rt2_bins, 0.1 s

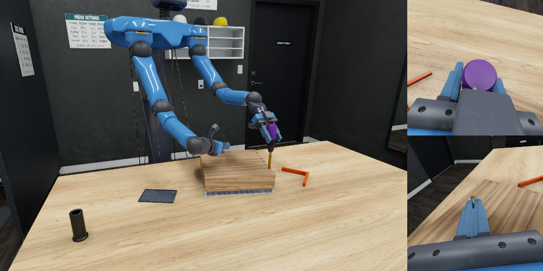R 599 -102 923, -3 96 -26, 100 3 0, 2. L 819 -59 999, 70 -32 -64, -43 -90 -1, 41. Base. Camera 1286 -963 1317, -67 68 -30, 72 70 -1

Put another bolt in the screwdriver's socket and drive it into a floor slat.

0 128 128 128 128 128 128 246 123 127 134 127 128 133 171 128 128 128
